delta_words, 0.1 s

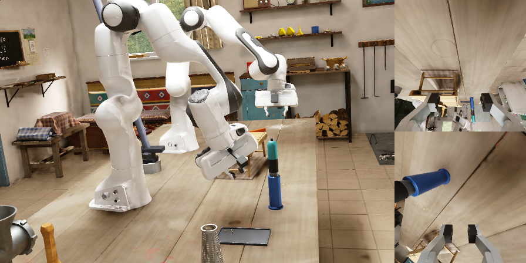R 84 448 1376, 35 93 14, -86 37 -36, 22. L 335 415 2103, -15 91 -39, 94 0 -35, 60. Camera 579, -2 22 98, 100 9 0

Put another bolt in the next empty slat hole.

R left 9 down 13 near 27 tipaway 6 cw 16 tipright 2
